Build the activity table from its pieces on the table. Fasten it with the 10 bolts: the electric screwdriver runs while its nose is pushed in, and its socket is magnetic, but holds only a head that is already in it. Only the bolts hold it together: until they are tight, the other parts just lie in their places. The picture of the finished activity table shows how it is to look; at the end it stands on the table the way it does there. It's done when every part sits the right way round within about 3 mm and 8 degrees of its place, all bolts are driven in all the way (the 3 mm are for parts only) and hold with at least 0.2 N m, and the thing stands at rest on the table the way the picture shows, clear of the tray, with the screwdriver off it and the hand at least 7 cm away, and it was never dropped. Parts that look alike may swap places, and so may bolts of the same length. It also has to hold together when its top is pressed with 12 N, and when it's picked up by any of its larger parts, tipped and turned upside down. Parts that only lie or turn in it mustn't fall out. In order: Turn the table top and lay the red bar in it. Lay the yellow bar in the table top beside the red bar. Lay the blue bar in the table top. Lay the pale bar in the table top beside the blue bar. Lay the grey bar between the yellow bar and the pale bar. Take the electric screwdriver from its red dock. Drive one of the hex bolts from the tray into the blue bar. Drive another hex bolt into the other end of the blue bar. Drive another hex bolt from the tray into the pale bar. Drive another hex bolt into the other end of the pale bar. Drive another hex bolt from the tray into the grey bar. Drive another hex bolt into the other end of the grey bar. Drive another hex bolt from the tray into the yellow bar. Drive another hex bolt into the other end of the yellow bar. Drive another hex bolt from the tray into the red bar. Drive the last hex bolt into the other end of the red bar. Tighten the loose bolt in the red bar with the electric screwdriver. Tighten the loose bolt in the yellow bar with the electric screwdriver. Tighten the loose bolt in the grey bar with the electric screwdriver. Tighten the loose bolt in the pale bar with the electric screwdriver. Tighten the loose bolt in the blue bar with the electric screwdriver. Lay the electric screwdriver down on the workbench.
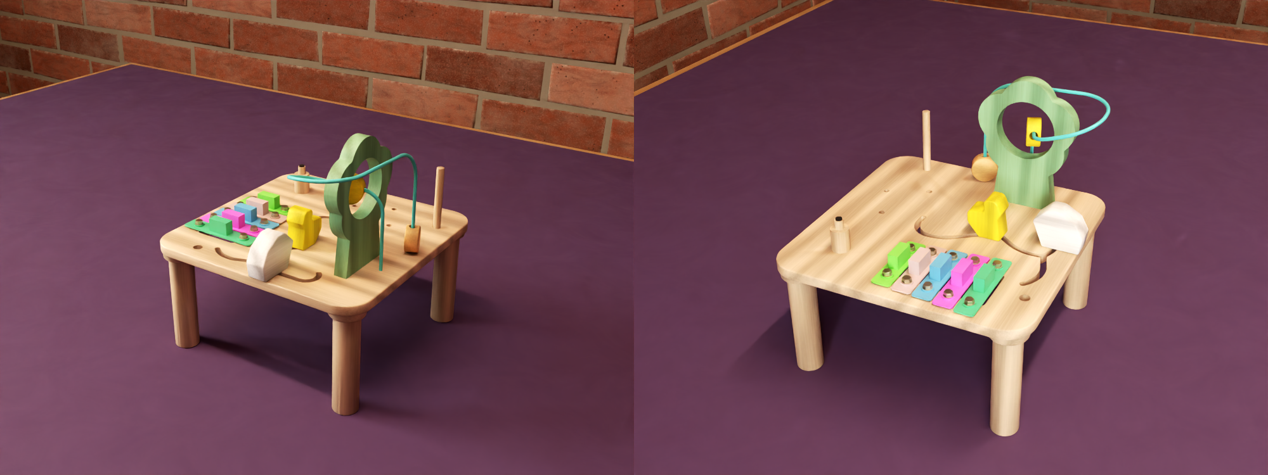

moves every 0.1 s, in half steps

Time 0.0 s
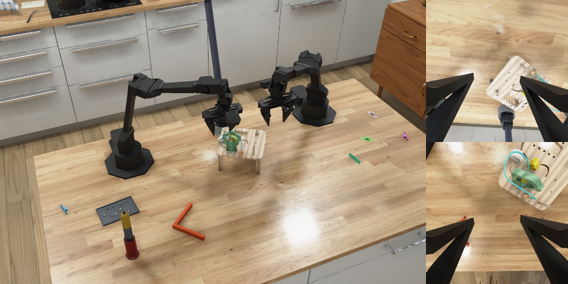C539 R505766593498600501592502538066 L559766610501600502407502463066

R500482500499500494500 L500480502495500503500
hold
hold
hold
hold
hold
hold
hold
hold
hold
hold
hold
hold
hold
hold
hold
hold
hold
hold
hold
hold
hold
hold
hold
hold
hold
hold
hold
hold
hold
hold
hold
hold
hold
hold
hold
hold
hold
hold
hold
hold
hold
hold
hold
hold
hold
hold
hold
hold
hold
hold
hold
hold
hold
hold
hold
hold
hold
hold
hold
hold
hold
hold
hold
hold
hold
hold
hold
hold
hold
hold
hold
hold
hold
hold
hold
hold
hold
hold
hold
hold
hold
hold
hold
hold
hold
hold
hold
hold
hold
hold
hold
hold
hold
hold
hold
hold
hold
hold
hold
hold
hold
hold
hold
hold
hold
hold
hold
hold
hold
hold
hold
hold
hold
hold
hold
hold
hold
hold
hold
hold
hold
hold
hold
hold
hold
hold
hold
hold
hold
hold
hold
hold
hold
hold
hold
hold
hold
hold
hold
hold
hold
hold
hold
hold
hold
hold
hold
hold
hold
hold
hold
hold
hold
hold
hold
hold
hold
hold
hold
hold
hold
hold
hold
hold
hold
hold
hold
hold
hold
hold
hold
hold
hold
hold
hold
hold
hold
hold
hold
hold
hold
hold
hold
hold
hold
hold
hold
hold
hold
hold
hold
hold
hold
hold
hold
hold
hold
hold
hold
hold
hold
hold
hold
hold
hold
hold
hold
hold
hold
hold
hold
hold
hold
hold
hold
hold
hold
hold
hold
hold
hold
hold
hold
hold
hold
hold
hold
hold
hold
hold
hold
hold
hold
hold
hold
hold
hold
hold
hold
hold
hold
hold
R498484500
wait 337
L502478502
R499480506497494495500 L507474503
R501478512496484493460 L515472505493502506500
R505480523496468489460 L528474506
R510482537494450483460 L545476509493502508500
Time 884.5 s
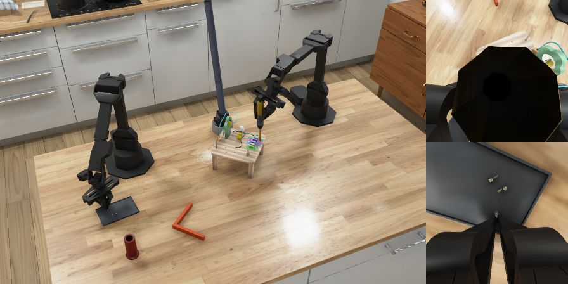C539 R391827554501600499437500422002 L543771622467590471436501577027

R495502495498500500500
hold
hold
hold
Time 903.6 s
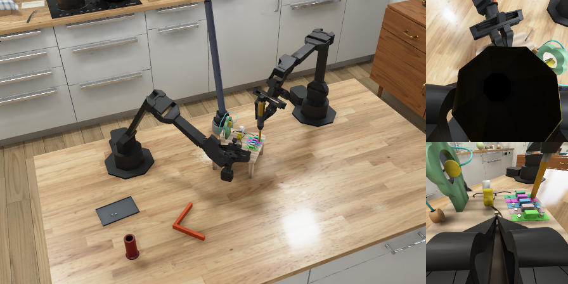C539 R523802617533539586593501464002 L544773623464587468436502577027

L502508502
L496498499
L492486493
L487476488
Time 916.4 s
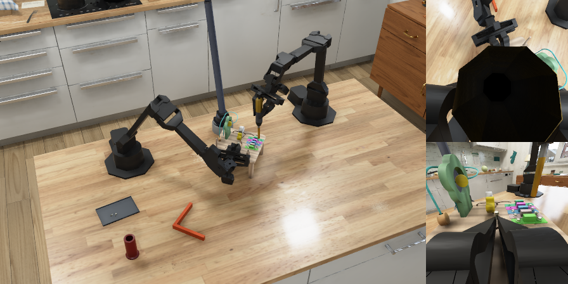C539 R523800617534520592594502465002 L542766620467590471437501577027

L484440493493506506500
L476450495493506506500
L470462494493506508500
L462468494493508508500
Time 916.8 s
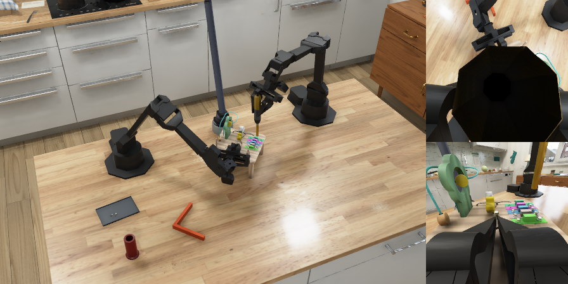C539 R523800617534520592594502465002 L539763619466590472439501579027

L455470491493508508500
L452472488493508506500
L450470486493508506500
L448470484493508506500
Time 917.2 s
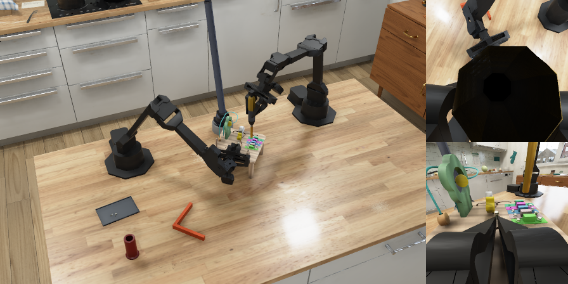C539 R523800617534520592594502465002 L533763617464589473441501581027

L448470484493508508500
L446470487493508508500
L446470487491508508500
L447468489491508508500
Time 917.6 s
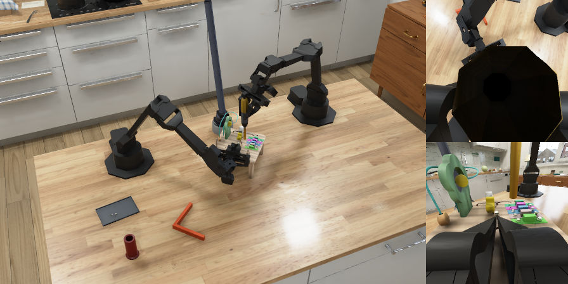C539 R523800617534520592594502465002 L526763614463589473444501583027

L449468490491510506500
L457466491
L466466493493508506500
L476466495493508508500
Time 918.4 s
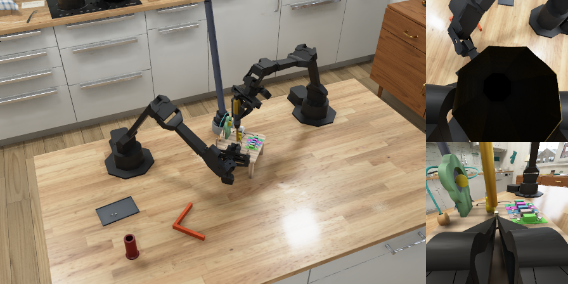C539 R523800617534520592594502465002 L519763613461589475448502586027

hold
hold
hold
L501452506491502508500
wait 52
L501454506
L502454508
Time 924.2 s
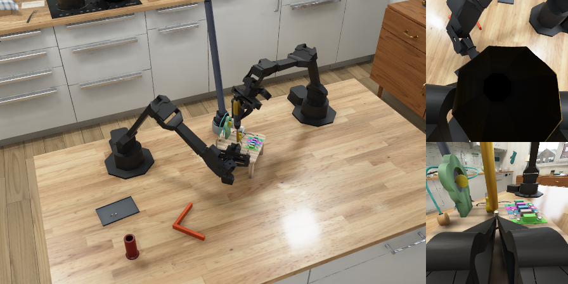C539 R523800617534519592594502465002 L519764613462589475448502586027

L504454511
L505456513
L507456515
L507454513
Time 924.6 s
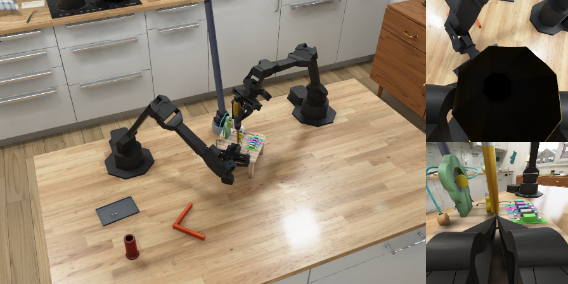C539 R523800617534519592594502465002 L520766613462589476448501586027

L506454509
L506454509
L506456509
L506462511
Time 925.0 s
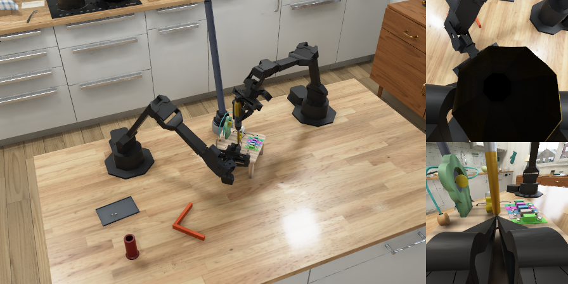C539 R523800617534519592594502465002 L520766614462589475449502586027

L506466511
L504468509
L504470509
hold
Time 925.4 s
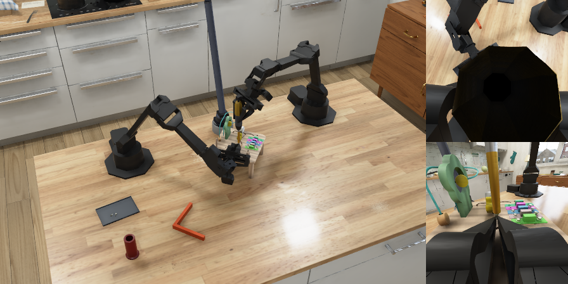C539 R523800617534519592594502465002 L521766614460588474448502586027

L502472508495504505500
L504474507497514505500
L505478505497524505500
L504484501497530505500
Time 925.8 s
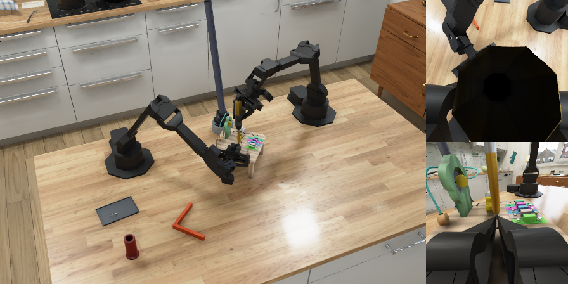C539 R523800617534519592594502465002 L520766615459588476454503589027

L501486496497528505500
L500484492499520504500
L498480490
L500472490
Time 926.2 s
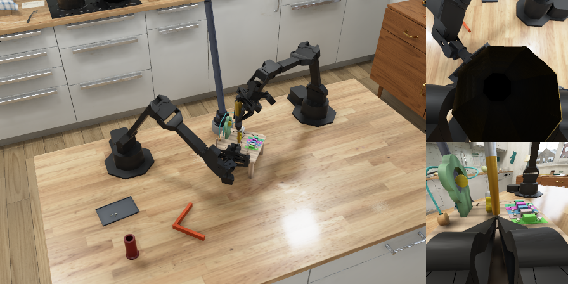C539 R523800617534519592594502465002 L520767615456588483466502594027

hold
hold
hold
hold
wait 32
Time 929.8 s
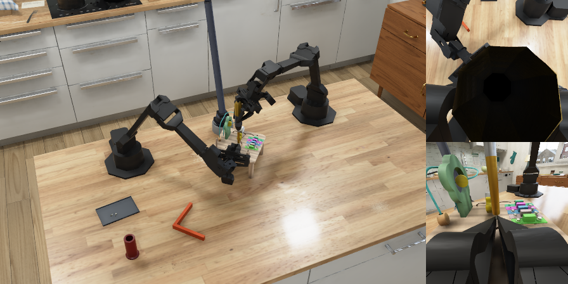C539 R523800617534519592594502465002 L520767615456588484467501594027

R504484497499502496515
R504484497499502496508
hold
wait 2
R503476493499500494500 L501466494
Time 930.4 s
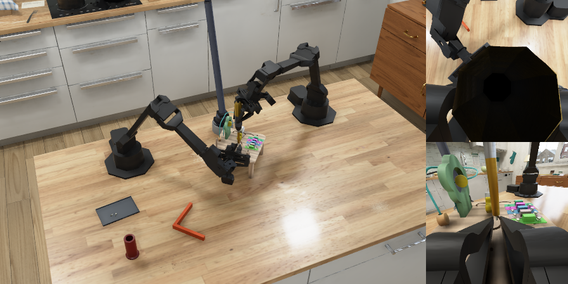C539 R523800616534519592594502465009 L520767615456588484467501594027

R501466487496500493500 L499458494
R496462480496500491500 L499452494
R490460473494502489500 L499450494
R478460466488502482500 L498454498493494506500
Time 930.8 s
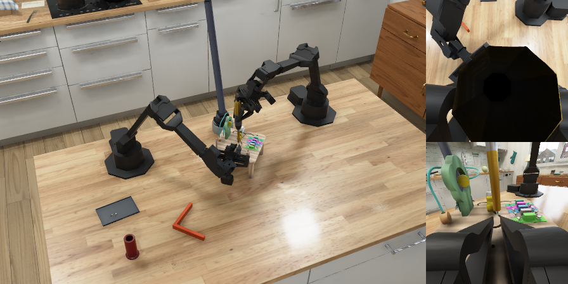C539 R522800615534519592594502465009 L520766615456589484467501594027

R465462460478502472500 L496456501493488506500
R443468455465500460500 L498452509493484506500
R426474448451498451500 L501442516493484506500
R408478440439494441500 L507440523493484506500
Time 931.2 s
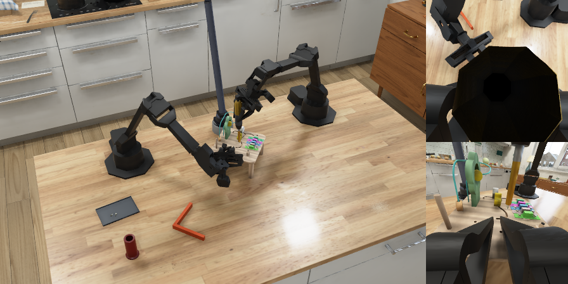C539 R515798609537527589593481467009 L520766614459589481460501592027

R392482435429490435500 L516442529491484506500
R383488431423484435500 L523446534491484506500
R379492431417480436500 L528454535491484506500
R377496432416474440500 L530460537491482506500
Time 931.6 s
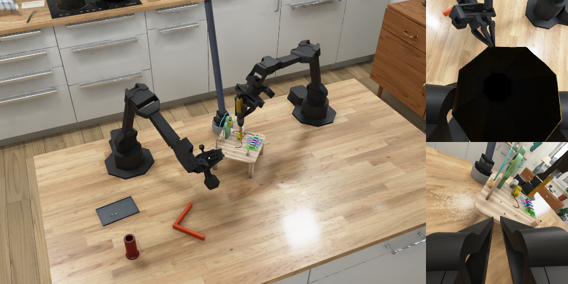C539 R498798599543546578580441490009 L523765618462590478451501587027

R377498432415468444500 L533462538491482506500
R376502428416462450500 L530464537491482506500
R376504426415458457500 L526468535491484506500
R374506424416452462500 L520470528491484506500
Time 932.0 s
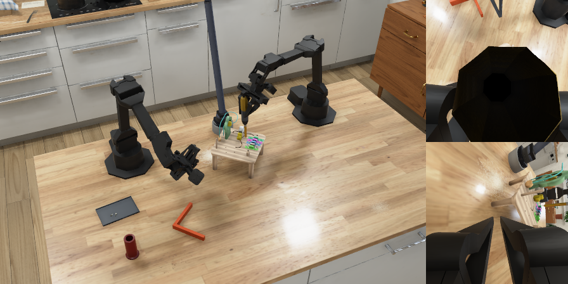C539 R478800588545565561557426536009 L528766623466590474443502582027

R372508427418448468500 L515472521491484506500
R370510425421442474500 L509470514491486506500
R372514425424438479500 L506468511
R370516425427434485500 L507466505
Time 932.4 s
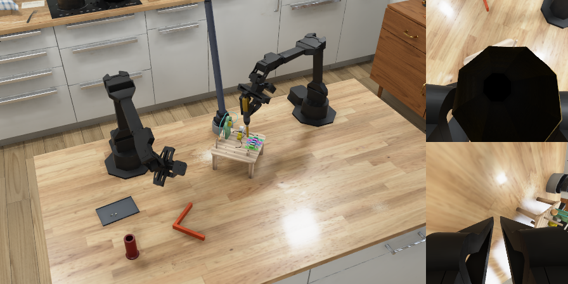C539 R458803576541580544526444579009 L529769625470591471436504577027

R370518427429432491500 L510464500
R370518427431430494500 L510462498
R370518427436426499500 L510460498
R371520423440424505500
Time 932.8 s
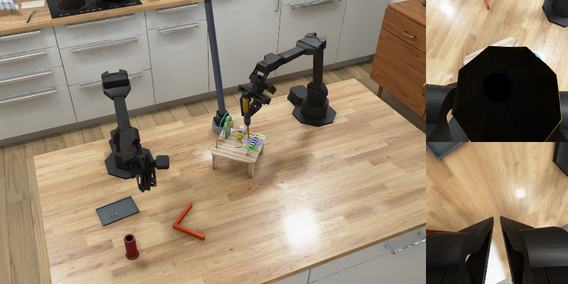C539 R438807565531591526486477596009 L530770625470591471436504577027

R370522419445420510500
R372524419450418515500
R373528421455418518500
R379526421461420520500
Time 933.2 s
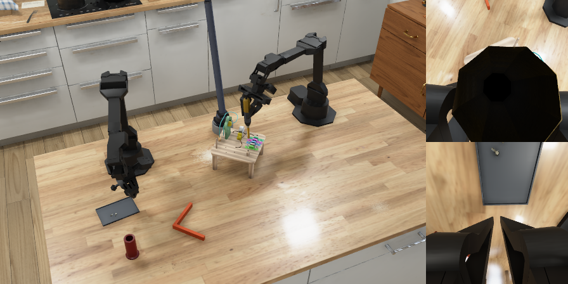C539 R419813554517598512444500583009 L530770625470591471436504577027

R386522426466424522500
R402518435474436522500
R419518446479448519500
R441520463486464513500
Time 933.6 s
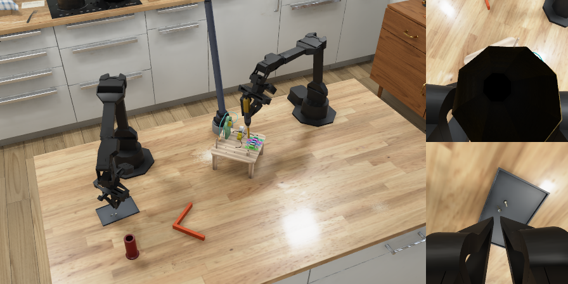C539 R403818545504600502417502555009 L530770625470591471436504577027

R461526482493478508500
R478524492
R487524499498494502500
R492518502
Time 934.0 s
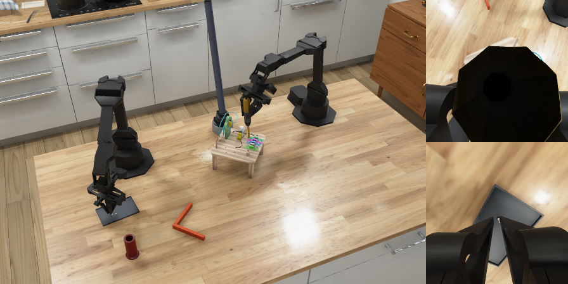C539 R398822543501600500412501547009 L530770625470591471436504577027

R494512499
hold
hold
hold
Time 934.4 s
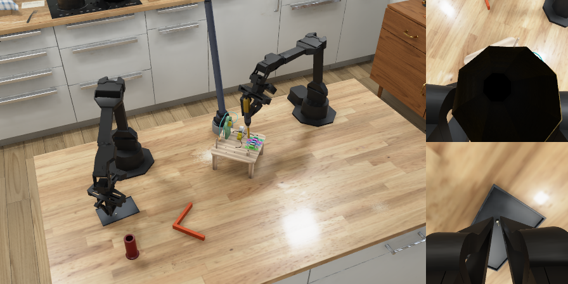C539 R398824543501600500411501546009 L530770625470591471436504577027

hold
hold
hold
hold
hold
hold
hold
L504458499
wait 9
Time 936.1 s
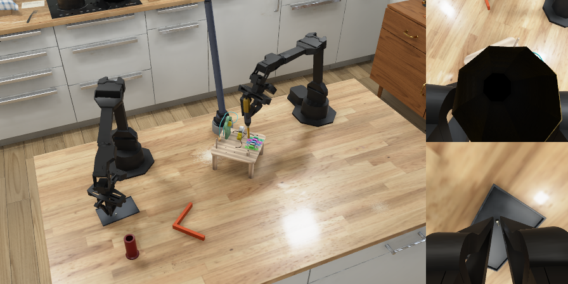C539 R398824544501600500411501546009 L530770625470591470436504577027

hold
R498498498498500500500
hold
hold
R498496498
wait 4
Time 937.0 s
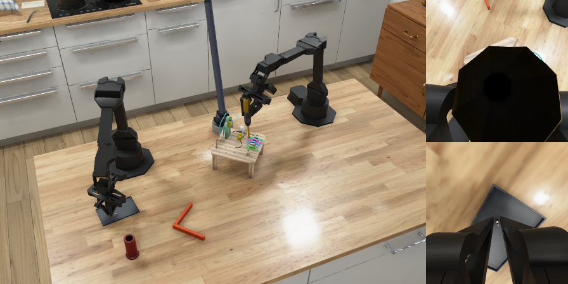C539 R398824544501600500411501546009 L530770625470591470436504577027

hold
hold
hold
hold
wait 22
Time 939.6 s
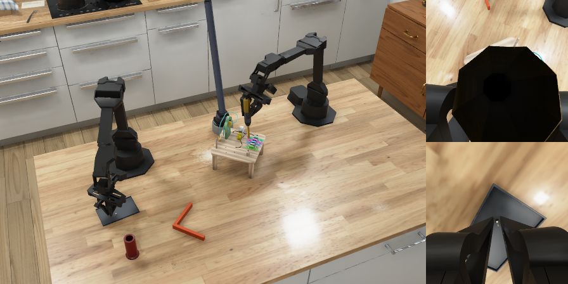C539 R398824544501600500411501546009 L530770625470591470436504577027

hold
hold
hold
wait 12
L504458499
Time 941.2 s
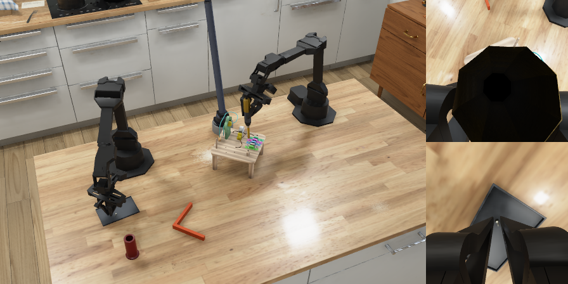C539 R398824544501600500411501546009 L531770625470591470436504577027

hold
hold
hold
hold
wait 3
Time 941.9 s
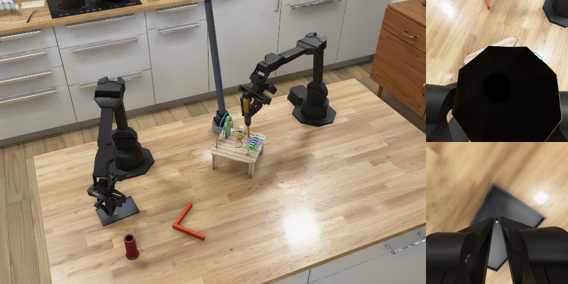C539 R398824544501600500411501546009 L531770625470591470436504577027

hold
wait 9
R497490495 L504458501
R498484488494500501500 L509462502
R497478486 L511464506
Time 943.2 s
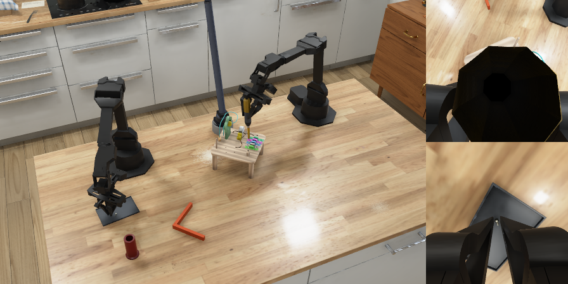C539 R398824544501600501411500546009 L531770625470591471436504577027

R497474484492502502500 L513464505
R499474486492506502500 L513462505
R503474485492512500500 L511460502
R506478489492524500508 L508460500
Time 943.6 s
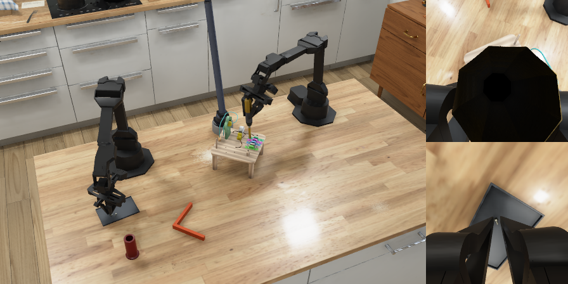C539 R398823544500600501413500549009 L532771626470591471436504577027

R509482492494540499500 L506460499
R509486496494558499500 L506462499
R512488498496574499500
R512490499496586499500 L504464499
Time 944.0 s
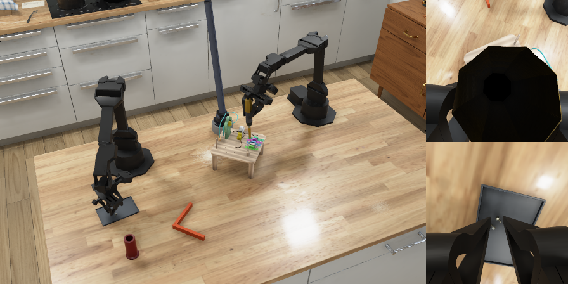C539 R399823544501600500435500576017 L532771626470591470436504577027

R512490499496594499500 L504464497
R514490499496594499500
R512490498496592499500 L504466497
R512488498496586499500 L504468497
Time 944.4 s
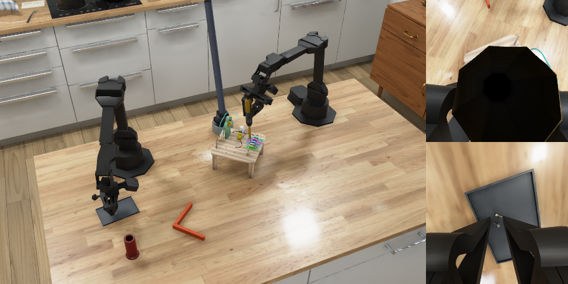C539 R400824545501600500483500599017 L532771626469590470436504577027

R510488498496574499500 L501468496
R509488496496558499500
R507488496494538499500
R507488494494522499500
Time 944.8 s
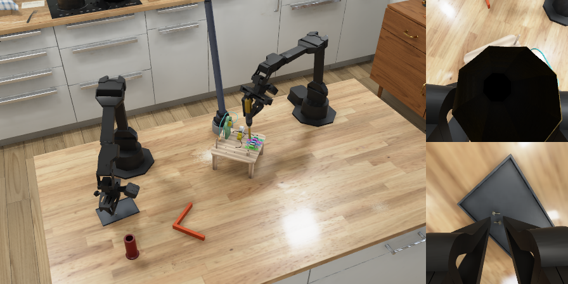C539 R401824545501600500515500599017 L532771626469590470436504577027

hold
hold
R505486495496502501500
hold
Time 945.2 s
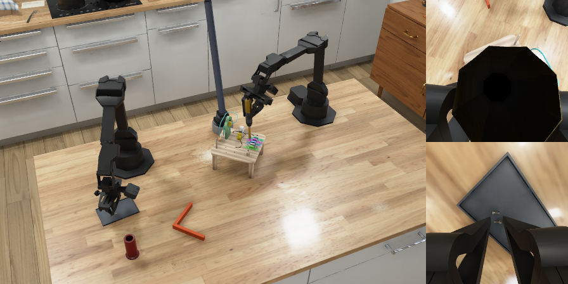C539 R401824545501600500518500598017 L532771626469590470436504577027

hold
R503486493
hold
hold
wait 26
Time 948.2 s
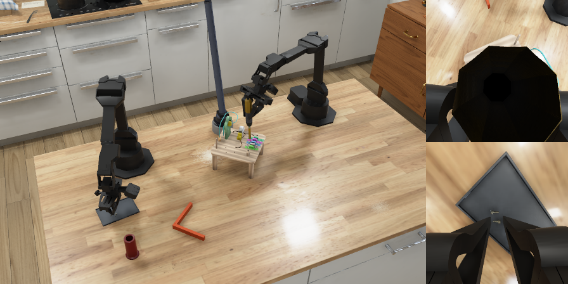C539 R401824545501600500518500598017 L532771626469590470436504577027

hold
hold
hold
hold
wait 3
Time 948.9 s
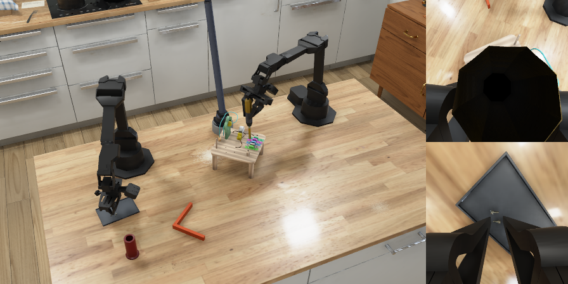C539 R401824545501600500518500598017 L532771626469590470436504577027

hold
hold
hold
hold
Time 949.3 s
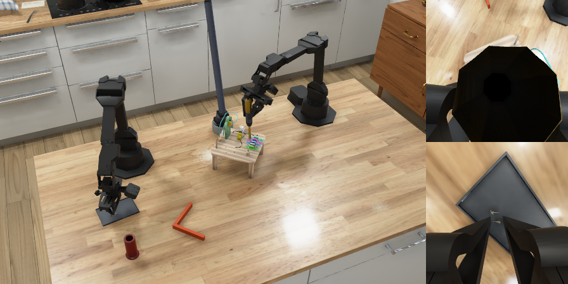C539 R401824545501600500518500598017 L532771626469590470436504577027

hold
hold
hold
hold
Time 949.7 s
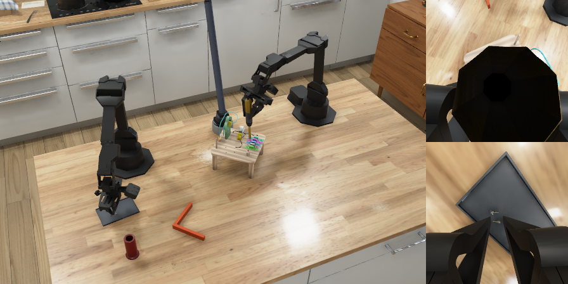C539 R401824545501600500518500598017 L532771626469590470436504577027

hold
hold
hold
hold
